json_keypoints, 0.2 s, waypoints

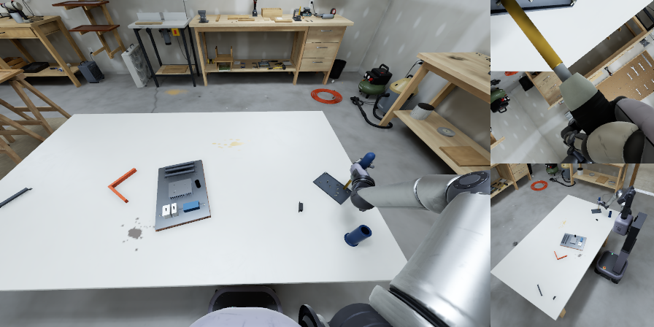R 548 -493 902, 42 -90 -7, 89 43 -16, 0, tips 14 55 98, 18 60 105, 4 32 101, -10 45 101. Base. Head 0 50. Camera 129 -3 1422, 65 0 -76, 0 -100 0
{"arm": {"points": [496.8, -384.4, 910.9, 538.9, -497.0, 903.9, 556.7, -488.4, 900.8], "thumb": [14.3, 55.2, 98.4], "index": [18.0, 60.1, 104.5], "middle": [4.2, 31.5, 101.4], "ring": [-10.4, 44.8, 101.0]}, "base": [0.0, 0.0, 0.000], "head": [-0.001, 0.865]}

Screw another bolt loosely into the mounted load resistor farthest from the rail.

{"arm": {"points": [512.4, -379.7, 910.9, 528.1, -498.9, 903.8, 547.4, -494.5, 900.6], "thumb": [16.1, 67.8, 90.6], "index": [17.2, 52.5, 102.6], "middle": [4.2, 29.0, 100.1], "ring": [-10.4, 45.8, 101.0]}, "base": [0.0, -0.2, 0.000]}
